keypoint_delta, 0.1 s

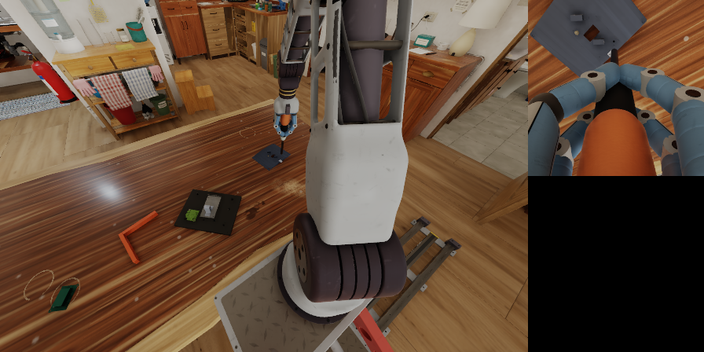R 85 449 628, 1 100 -1, 100 -1 4, 0, tips 20 -3 145, 18 8 146, -18 6 145, -18 -6 146. Base. Head -34 50. Camera 1387, 0 77 64, 100 0 0

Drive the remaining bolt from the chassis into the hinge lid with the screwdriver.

R500498505t498511494i500484492m500484492r500516492
